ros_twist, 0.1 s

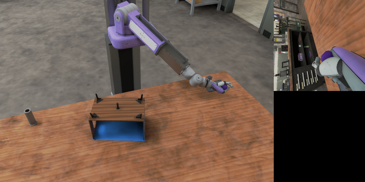R 621 529 108, -11 98 19, 69 21 -70, 0, tips 36 66 102, 19 32 74, 6 29 74, -8 26 69, -20 27 69. Base. Camera 1567 -364 1031, -74 20 -64, 29 96 -3

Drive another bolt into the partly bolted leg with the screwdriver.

twist: {linear: {x: 0.015, y: 0.002, z: -0.021}, angular: {x: -0.07, y: 0.14, z: 0.01}}
gripper: {position: 0.000}
thumb: {thumb_x: 0.000, thumb_y: 0.000, thumb_z: 0.000}
index: {index_x: 0.000, index_y: 0.000, index_z: 0.000}
middle: {middle_x: -0.010, middle_y: -0.003, middle_z: -0.002}
ring: {ring_x: 0.000, ring_y: 0.000, ring_z: 0.000}
little: {little_x: 0.000, little_y: 0.000, little_z: 0.000}
cmd_vel: {linear: {x: 0.000, y: 0.000}, angular: {z: 0.00}}
